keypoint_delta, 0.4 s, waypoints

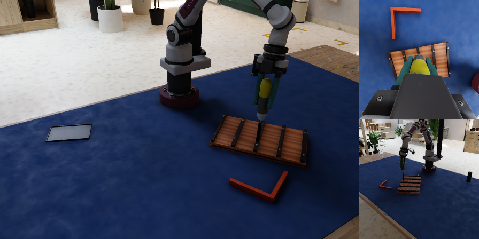R 257 463 845, -12 98 -17, -80 1 60, 33. Camera 653, 0 53 85, 100 -1 0

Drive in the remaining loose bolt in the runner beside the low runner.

R500488500492500506508499494
